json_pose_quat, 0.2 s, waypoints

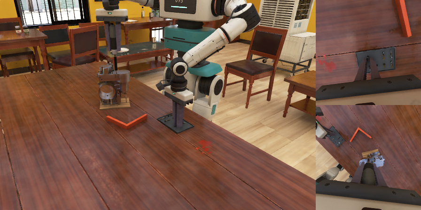R 527 -68 297, 0 1 -100, 50 -87 -1, 30. L 481 276 15, -4 0 -100, -21 -98 0, 12. Base. Camera 1214 818 553, -67 -60 -44, -67 74 1
{"right": {"position": [0.527, -0.068, 0.297], "rotation": [0.004, -0.966, -0.258, -0.002], "gripper": 0.030}, "left": {"position": [0.481, 0.276, 0.015], "rotation": [0.000, -0.994, 0.105, 0.020], "gripper": 0.012}, "base": [0.000, 0.000, 0.000]}

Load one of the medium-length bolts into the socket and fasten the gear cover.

{"right": {"position": [0.527, -0.068, 0.295], "gripper": 0.000}, "left": {"position": [0.481, 0.276, 0.014], "rotation": [-0.001, -0.994, 0.105, 0.020]}}
